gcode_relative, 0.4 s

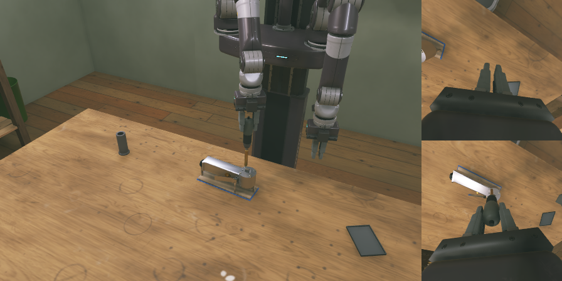R 436 67 265, 0 0 -100, -55 83 0, 34. L 352 290 172, 0 0 -100, -32 95 0, 13. Base. Camera 1332 421 861, -72 -40 -56, -48 88 -1

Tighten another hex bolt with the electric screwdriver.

T1 G91 G1 X-1.0 Y0.3 Z-3.7 A0.0 B0.0 C0.0 S0.0
